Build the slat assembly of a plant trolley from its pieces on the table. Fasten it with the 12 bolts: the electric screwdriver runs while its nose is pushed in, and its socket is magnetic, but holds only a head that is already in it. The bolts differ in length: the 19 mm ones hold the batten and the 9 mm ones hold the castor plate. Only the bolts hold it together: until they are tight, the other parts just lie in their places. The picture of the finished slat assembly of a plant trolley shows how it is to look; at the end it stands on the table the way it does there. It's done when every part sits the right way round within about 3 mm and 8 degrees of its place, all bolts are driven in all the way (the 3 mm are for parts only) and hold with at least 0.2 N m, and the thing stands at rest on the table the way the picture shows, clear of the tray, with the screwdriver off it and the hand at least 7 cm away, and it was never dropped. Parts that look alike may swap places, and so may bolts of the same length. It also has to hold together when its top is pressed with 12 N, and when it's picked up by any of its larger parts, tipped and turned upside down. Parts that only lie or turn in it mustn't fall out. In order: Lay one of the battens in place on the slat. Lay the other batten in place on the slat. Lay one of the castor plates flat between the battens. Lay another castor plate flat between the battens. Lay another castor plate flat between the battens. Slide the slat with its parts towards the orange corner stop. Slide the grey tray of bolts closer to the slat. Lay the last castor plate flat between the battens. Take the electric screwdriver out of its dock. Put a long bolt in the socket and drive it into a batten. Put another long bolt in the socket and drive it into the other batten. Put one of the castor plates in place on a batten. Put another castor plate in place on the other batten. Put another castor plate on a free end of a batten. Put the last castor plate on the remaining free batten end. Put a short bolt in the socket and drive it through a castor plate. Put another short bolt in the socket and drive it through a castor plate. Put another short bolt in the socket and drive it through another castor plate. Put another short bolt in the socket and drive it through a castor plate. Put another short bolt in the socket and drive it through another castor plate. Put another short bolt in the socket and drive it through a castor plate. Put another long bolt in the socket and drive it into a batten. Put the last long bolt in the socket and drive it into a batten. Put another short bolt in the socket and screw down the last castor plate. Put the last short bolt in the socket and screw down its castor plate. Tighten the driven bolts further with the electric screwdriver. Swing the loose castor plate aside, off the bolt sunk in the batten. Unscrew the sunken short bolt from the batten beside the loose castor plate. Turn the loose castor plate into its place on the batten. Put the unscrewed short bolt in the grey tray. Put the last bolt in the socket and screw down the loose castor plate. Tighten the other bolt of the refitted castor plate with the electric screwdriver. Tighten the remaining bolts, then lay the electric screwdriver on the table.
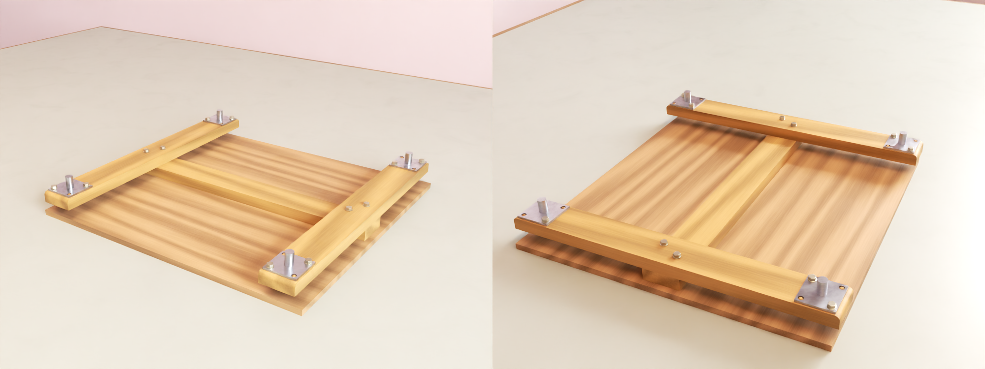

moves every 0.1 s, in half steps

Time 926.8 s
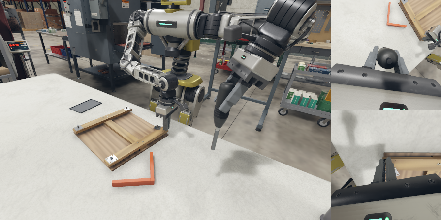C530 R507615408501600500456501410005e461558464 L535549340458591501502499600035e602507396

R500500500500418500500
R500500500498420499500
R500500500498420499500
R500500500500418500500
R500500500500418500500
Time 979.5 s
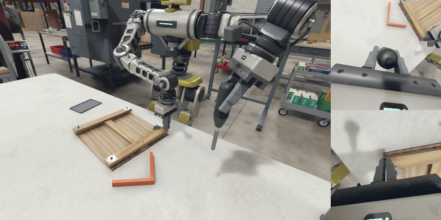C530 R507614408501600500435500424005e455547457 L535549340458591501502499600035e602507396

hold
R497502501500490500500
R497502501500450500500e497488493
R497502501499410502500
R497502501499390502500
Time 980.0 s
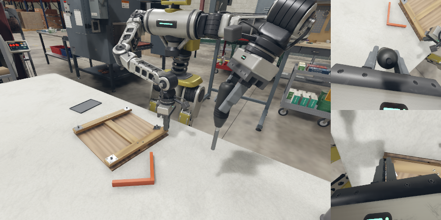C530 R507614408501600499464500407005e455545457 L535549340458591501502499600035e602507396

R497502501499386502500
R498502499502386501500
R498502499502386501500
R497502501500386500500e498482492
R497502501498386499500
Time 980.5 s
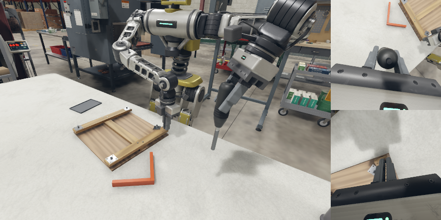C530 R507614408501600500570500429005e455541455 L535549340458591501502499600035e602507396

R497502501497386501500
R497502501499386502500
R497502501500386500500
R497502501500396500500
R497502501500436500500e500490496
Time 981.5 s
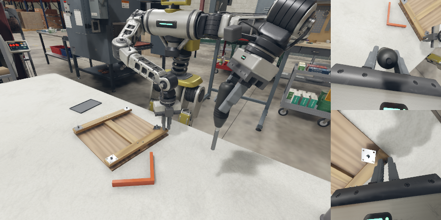C530 R506615408500600500598500522012e454538453 L535549340458591501502499600035e602507396

R500500500500552500500
R500500500500592500500
R500500500500610500500
R500500500500614500500e501508503
R500500500500616500500
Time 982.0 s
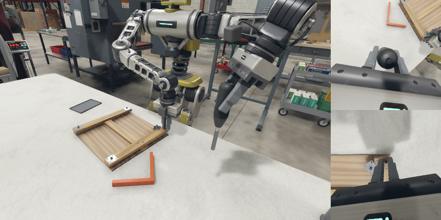C530 R506615408500600500580500440012e454540454 L535549340458591501502499600035e602507396

R500500500500616500500
R499500502500614500500
R499500502500614500500
R500500500500614500500e502510504
R502500501500614500500
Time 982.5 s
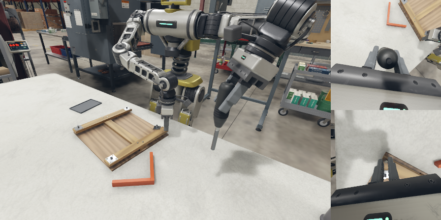C530 R506615408500600499488499401012e454544456 L535549340458591501502499600035e602507396

R500500500502614501500
R500500500502614501500
R500500500500614500500
R500500500500614500500e502514508
R499500502500614500500
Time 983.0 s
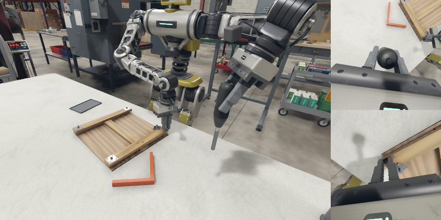C530 R506615408500600500408500461012e456548458 L535549340458591501502499600035e602507396

R500498500500614500500
R500498500500614500500
R500500500499614502500e508516510
R500502500499614502500
R500500500500614500500
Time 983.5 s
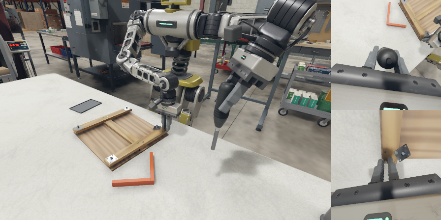C530 R506615408500600500420500560012e458553461 L535549340458591501502499600035e602507396

R500500500500614500500
R500500500500614500500e513518510
R502500501500614500500
R500500500500604500500
R502498501500564500500
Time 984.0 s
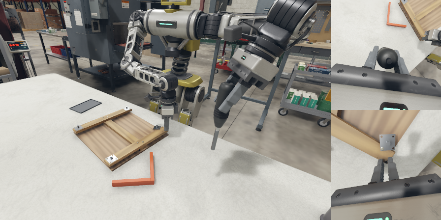C530 R506615408500600501505499600012e462558464 L535549340458591501502499600035e602507396

R500500500499522502489
hold
R500500500500500500500
hold
R500500500500490500500
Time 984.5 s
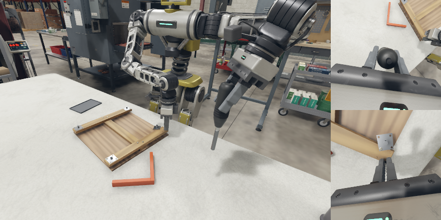C530 R507614408500600500509500600006e462559465 L535549340458591501502499600035e602507396

R500500500500448500500
R498502499500408500500e483480485
R498502499500390500500
R498502499500386500500
R498502499500386500500
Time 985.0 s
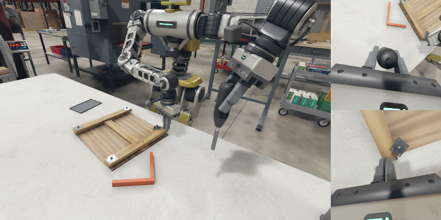C530 R507614408500600500437500578005e459555462 L535549340458591501502499600035e602508396

R498502499500386500500
R498502499500386500500e487476487
R497504501500386500500
R497504501500386500500
R497504501500386500500
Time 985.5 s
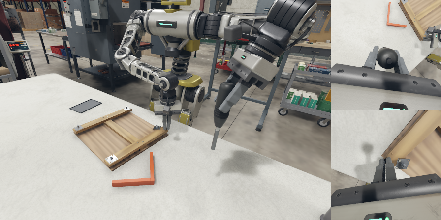C530 R507614408500600500403500475005e456550459 L535549340458591501502500600035e602507396

R497504501500386500500
R497504501500396500500e494480491
R497504501500436500500
hold
hold
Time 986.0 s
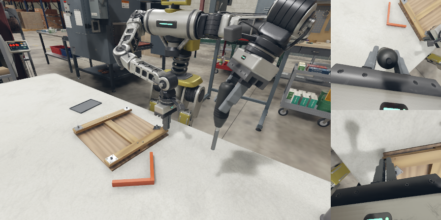C530 R507614408501600500435500424005e455546457 L535549340458591501502499600035e602507396

hold
hold
hold
hold
hold
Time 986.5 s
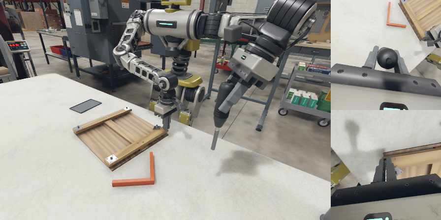C530 R507614408501600500435500424005e455546457 L535549340458591501502499600035e602507396

hold
hold
hold
hold
hold
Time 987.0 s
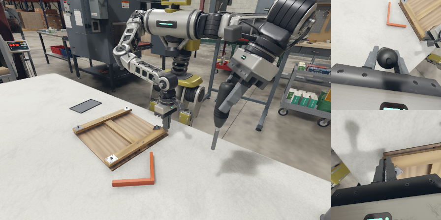C530 R507614408501600500435500424005e455546457 L535549340458591501502499600035e602507396

R497504501499496502500
R498504499499460502500
R498502499500416500500
R498502499500392500500
R498502499500386500500
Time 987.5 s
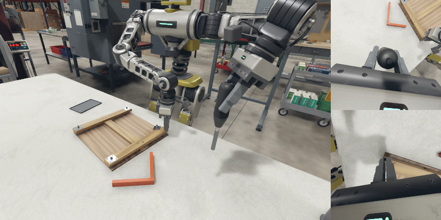C530 R507614408501600500480500402005e455544456 L535549340458591501502499600035e602507396

R498502499499386502500e498482492
R498502499497386501500
R498502499498386499500
R498502499500386500500
R500502500499386502500e503484492
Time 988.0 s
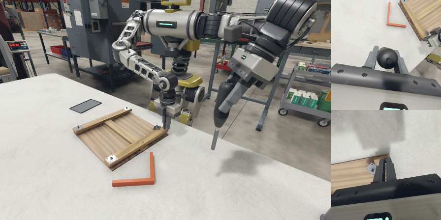C530 R507614408501600500581500442005e454541454 L535549340458591501502499600035e602508396

R499502502499386502500
R499502502500386500500
R499502502500390500500
R499502502500426500500
R499502502500470500514
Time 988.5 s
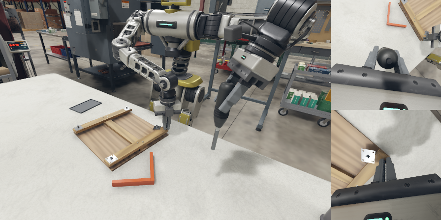C530 R507614408500600500598500520005e454538453 L535549340458591501502499600035e602508396

R499502502500496500507
R500502500
hold
R502500501500504500500
R502500501500542500500e503498499
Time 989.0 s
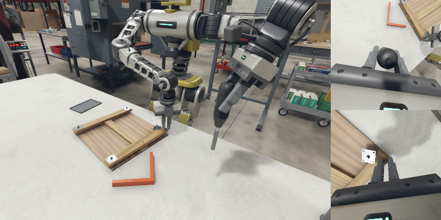C530 R506615408500600500598500518012e454538453 L535549340458591501502499600035e602508396

R500500500500586500500
R500500500500608500500
R500500500500614500500
R500498500500614500500e501510503
R498500499502614501500
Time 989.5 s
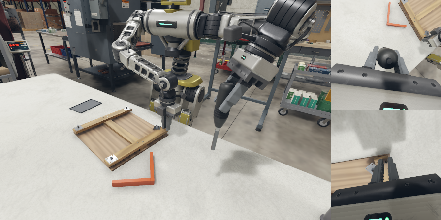C530 R506614408500600500569500428012e454540454 L535549340458591501502499600035e602507396

R498500499500614500500
R500500500500616500500
R502500501500614500500e501512506
R502502501500614500500
R502500501500614500500
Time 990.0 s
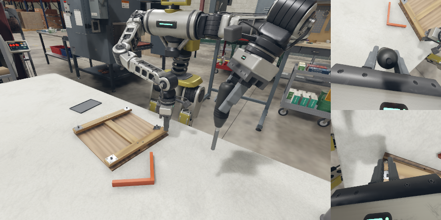C530 R507615408500600500472500404012e455544456 L535549340458591501502499600035e602507396

R500500500502614501500
R500500500500614500500e506512506
R500500500500614500500
R499500502500614500500
R499500502500616500500
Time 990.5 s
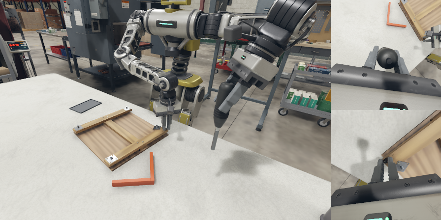C530 R507615408500600500403500477012e456549458 L535549340458591501502499600035e602507396

R500500500500614500500
R500500500502614501500e507514507
R500500500502614501500
R500500500500614500500
R502500501499614502500
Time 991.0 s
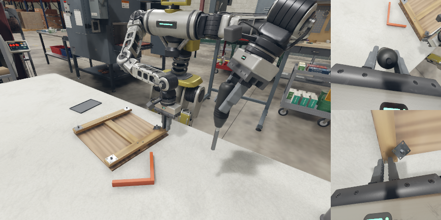C530 R506615408500600500431500573012e458554461 L535549340458591501502499600035e602508396

R502500501499614502500
R502500501500614500500e512516512
R500500500500610500500
R498500499500572500500
R500500500500528500488
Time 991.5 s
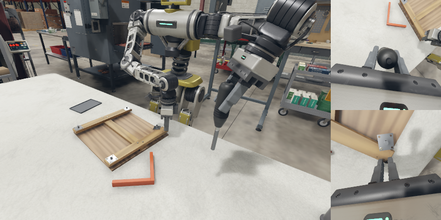C530 R507615408500600501508499600011e462558464 L535549340458591501502499600035e602507396

hold
hold
hold
R500500500500494500500
R500500500500458500500
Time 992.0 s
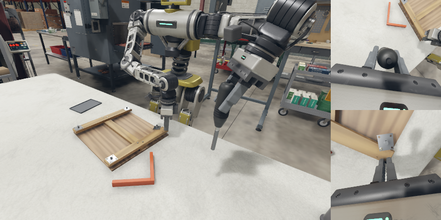C530 R507615408500600501504499600006e462558464 L535549340458591501502499600035e602507396

R500500500500416500500
R500500500500392500500e483478485
R500500500500386500500
R500500500500386500500
R500500500498386499500
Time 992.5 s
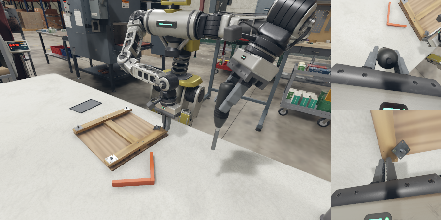C530 R507615408500600500419500558006e459554461 L535549340458591501502499600035e602507396

R500500500498386499500
R500500500500386500500e490476486
R499498502500386500500
R499498502500386500500
R500500500500386500500
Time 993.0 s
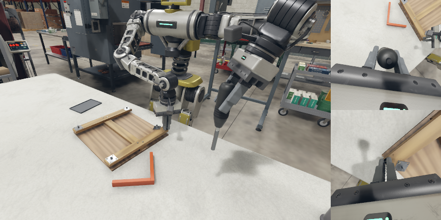C530 R507615408501600500409500459006e455549458 L535549340458591501502499600035e602508396

R500500500500390500500
R500500500499426502500
hold
R498500499500496500500
hold
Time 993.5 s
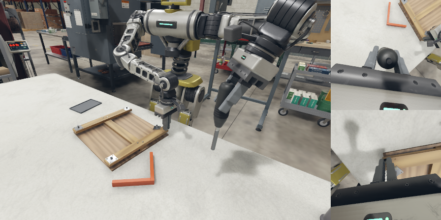C530 R507615408500600500434500425006e455547457 L535549340458591501502499600035e602508396

hold
hold
hold
hold
hold
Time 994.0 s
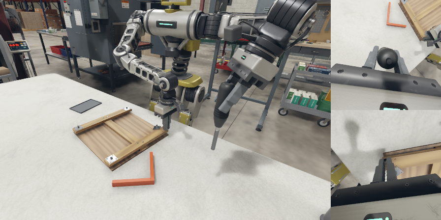C530 R507615408501600500434500425006e455547457 L535549340458591501502499600035e602508396

hold
hold
hold
hold
hold
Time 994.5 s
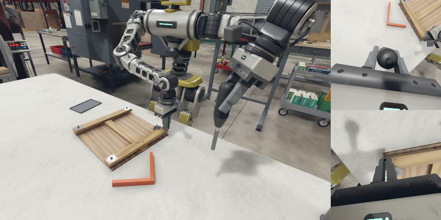C530 R507615408501600500434500425006e455547457 L535549340458591501502499600035e602508396

hold
R500500500499486502500
R500498500499444502500e497484493
R500498500500406500500
R500498500500388500500
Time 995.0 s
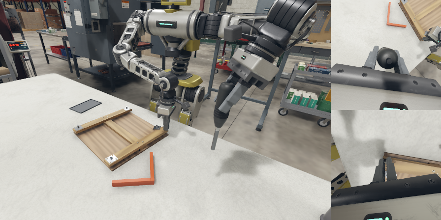C530 R507614408500600500476500403006e455544456 L535549340458591501502499600035e602507396

R499498502500386500500
R499498502498386499500
R500498500500386500500e498480492
R500498500500386500500
R500498500500386500500
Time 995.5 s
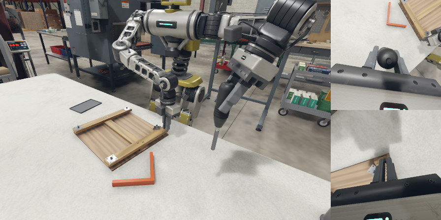C530 R507614408500600500572500430006e455541454 L535549340458591501502499600035e602508396

R499498502500386500500
R499498502500386500500
R499498502500386500500e500484493
R500498500500398500500
R500498500500440500500
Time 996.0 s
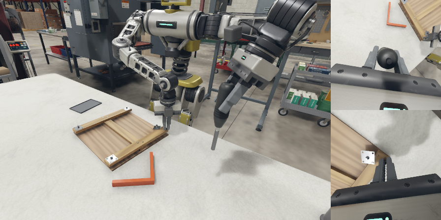C530 R507614408500600501598500519006e455538453 L535549340458591501502499600035e602508396

R500500500500480500514
R500500500500498500506
R500500500500514500500
R500500500500556500500
R500500500500596500500
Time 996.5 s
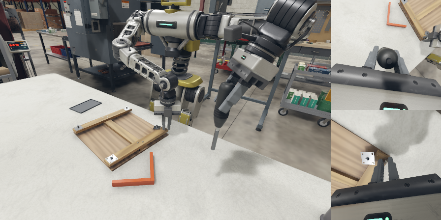C530 R506614408500600501600500496012e455538453 L535549340458591501502499600035e602508396

R499502502500612500500e497508505
R500500500500614500500
R500500500500614500500
R500500500500614500500
R499500502499614502500e500510504
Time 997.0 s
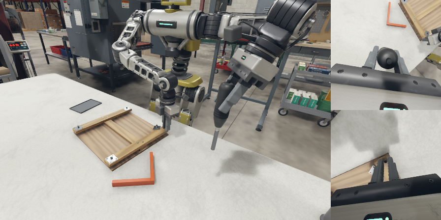C530 R507614408501600500547499412012e454541455 L535549340458591501502499600035e602508396

R499500502501614503500
R500500500500614500500
R500500500500614500500
R500500500500614500500e501512506
R500500500500614500500
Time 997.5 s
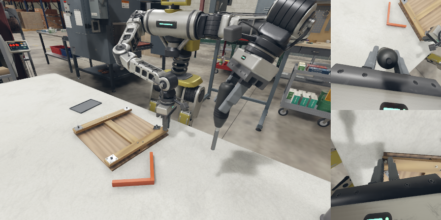C530 R506615408500600499447500415012e455545456 L535550340458591501502499600035e602508396

R502500501500616500500
R499500502500616500500
R500498500500614500500
R500498500500614500500e507514507
R500500500500614500500
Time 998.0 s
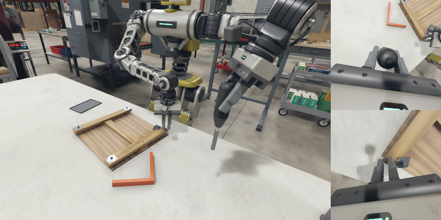C530 R506614408500600500400500504012e456550459 L535549340458591501502499600035e602507396

R500500500500614500500
R500502500500614500500
R500500500502614501500e511516509
R500500500502614501500
R500500500500614500500
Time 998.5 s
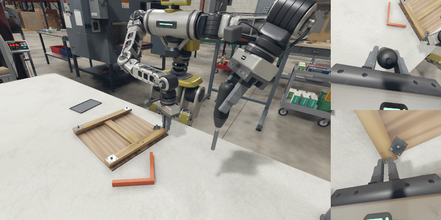C530 R506614408500600501453499588012e459555461 L535550340458591501502499600035e602507396

R501500503499614502500
R499500502499600502500e510516511
R500500500500558500500
R500500500500520500488
R500500500
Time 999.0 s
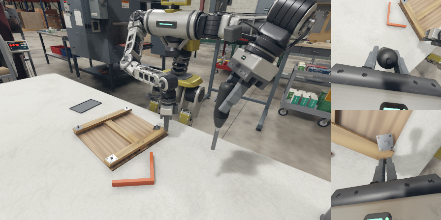C530 R506614408500600501509499600006e461558464 L535549340458591501502499600035e602508396

hold
hold
R500498500500486500500
R500500500498444499500
R500500500498406499500
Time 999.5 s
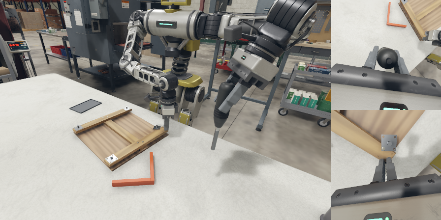C530 R506614408500600500482500598006e460557463 L535549340458591501502499600035e602508396

R500500500500388500500
R500500500500386500500e487474483
R500500500500386500500
R500500500500386500500
R500500500500386500500
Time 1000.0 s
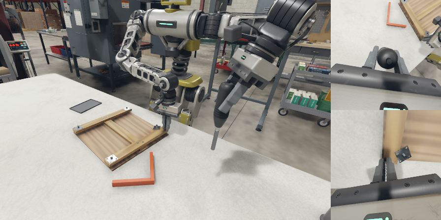C530 R507614408500600500406500534006e457552460 L535549340458591501502499600035e602507396

R499500502500386500500
R499500502500386500500
R499500502502386501500e494476487
R499502502502386501500
R499502502500400500500
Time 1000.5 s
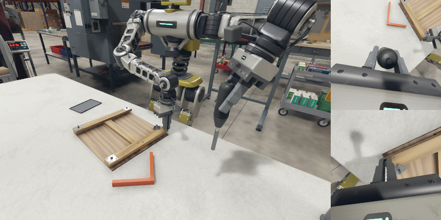C530 R507614408500600500423500437006e455547457 L535549340458591501502499600035e602507396

R499502502500442500500
R497502501500480500500
hold
hold
hold
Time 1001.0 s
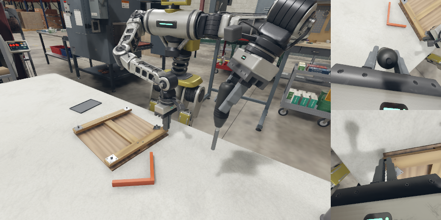C530 R507614408501600499435500424006e455546457 L535549340458591501502499600035e602507396

hold
hold
hold
hold
hold
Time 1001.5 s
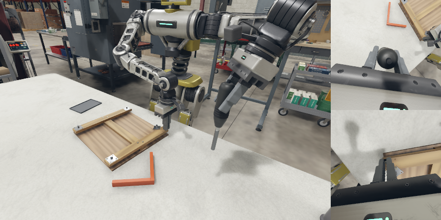C530 R507614408501600499435500424006e455546457 L535549340458591501502499600035e602507396

hold
hold
hold
hold
R497500501502472501500
